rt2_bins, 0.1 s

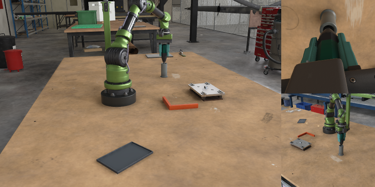R 321 395 907, 0 -1 -100, 96 -26 0, 34. Camera -70 -1216 1199, 14 94 -32, 99 -15 -2

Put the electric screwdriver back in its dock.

0 128 128 125 128 128 128 255
